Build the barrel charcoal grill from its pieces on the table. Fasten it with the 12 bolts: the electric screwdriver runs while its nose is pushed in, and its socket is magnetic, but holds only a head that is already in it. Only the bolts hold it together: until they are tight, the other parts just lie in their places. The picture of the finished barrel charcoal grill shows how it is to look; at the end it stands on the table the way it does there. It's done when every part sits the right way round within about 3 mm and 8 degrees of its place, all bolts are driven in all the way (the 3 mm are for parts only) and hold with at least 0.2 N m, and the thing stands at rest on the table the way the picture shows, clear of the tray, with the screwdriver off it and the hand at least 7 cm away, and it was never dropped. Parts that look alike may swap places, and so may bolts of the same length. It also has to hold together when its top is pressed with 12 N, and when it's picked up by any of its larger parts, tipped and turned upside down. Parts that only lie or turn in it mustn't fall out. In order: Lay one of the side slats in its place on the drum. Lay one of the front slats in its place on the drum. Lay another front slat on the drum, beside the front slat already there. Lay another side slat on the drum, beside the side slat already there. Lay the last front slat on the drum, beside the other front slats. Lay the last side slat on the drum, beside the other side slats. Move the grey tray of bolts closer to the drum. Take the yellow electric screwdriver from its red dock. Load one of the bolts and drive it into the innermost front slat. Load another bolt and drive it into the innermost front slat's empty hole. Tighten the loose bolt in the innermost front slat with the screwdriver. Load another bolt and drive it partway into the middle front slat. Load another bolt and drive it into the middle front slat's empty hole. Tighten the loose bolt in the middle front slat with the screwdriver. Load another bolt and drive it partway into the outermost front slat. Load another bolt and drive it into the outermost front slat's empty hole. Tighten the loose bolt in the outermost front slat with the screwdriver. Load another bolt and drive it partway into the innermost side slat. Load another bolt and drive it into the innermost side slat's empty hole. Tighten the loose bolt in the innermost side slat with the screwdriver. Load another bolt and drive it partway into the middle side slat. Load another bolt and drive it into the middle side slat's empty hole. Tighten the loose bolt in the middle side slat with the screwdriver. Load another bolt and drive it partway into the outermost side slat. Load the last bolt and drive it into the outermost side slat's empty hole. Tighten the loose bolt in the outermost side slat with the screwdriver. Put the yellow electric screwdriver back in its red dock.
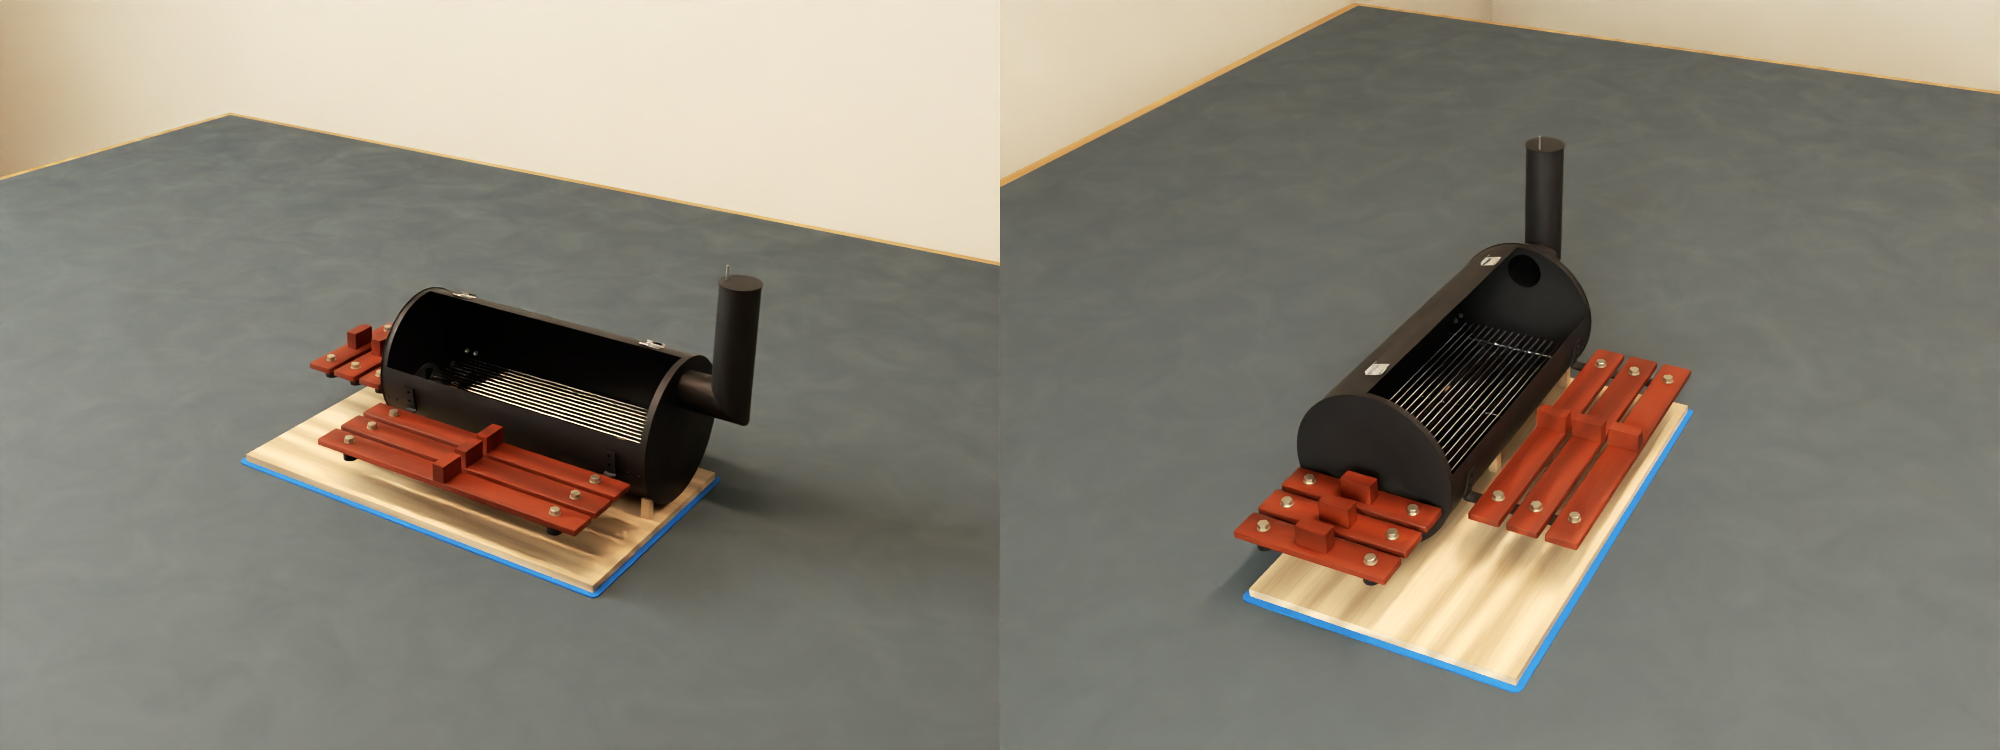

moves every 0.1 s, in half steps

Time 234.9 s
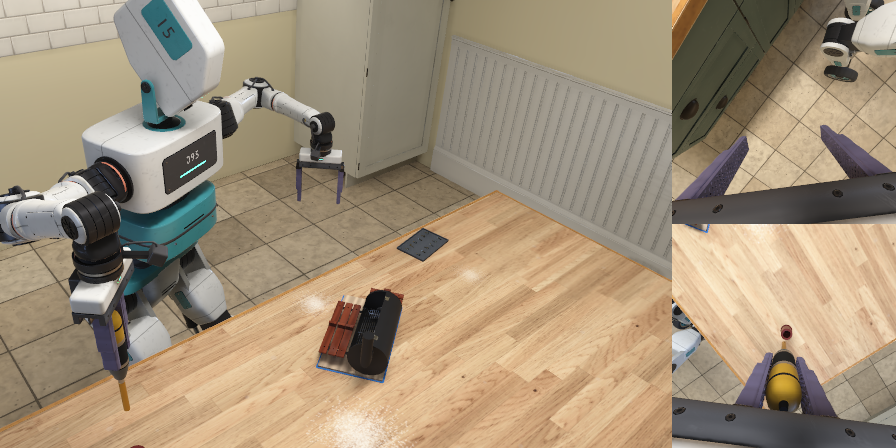C534 R423691428500600500495500400036e374657474 L502765675501600500400501504114e447698727

R500474504
R500490502
hold
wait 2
B500500501
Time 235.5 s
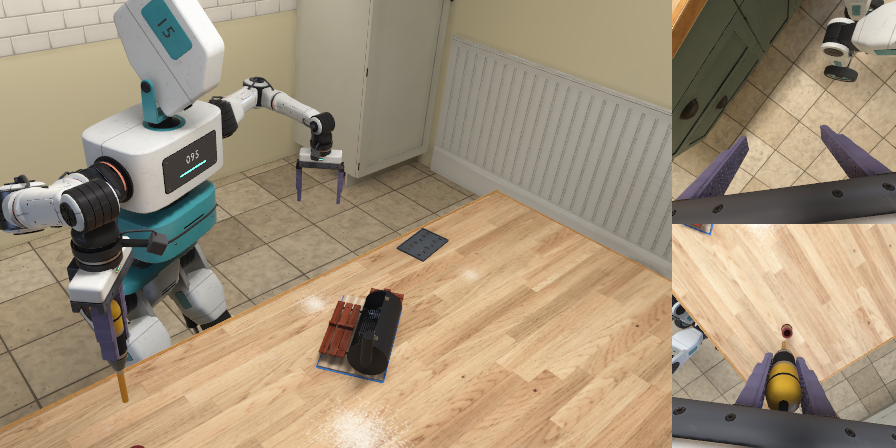C534 R423688428499600500495500400036e375654475 L502765675501600500400501504114e447698727

R506498501 L497500504 B500500507
R519498504498496500500 L491500513500496500500 B500500515
R533496510498494500500 L486500522500494500500 B500500525
R544496513500492500500 L481502526500494500500e464518504 B500500534
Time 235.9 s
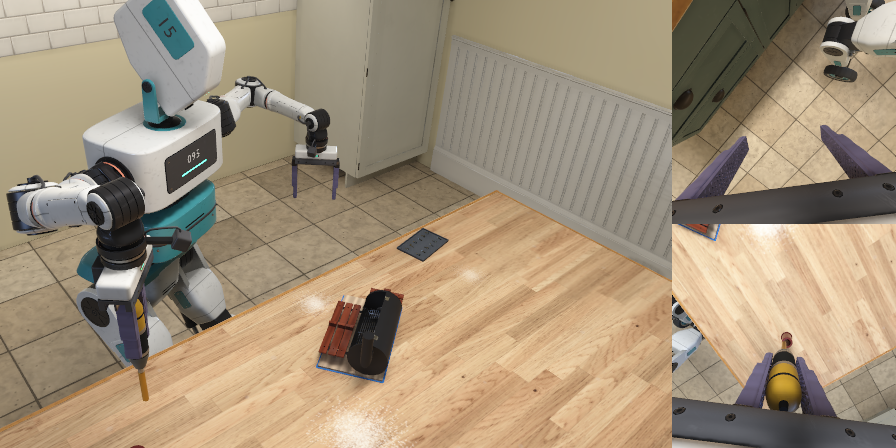C534 R431688430499600500500500400036e383653475 L499765681501600500400501499114e438699730

R546498515500492500500 L479502529500492500500 B500500542
R544498515500494500500 L479500527500492500500 B500500549
R540496515498494500500 L477500525500494500500 B500500555
R536496518498494500500 L478500521500494500500 B500500562
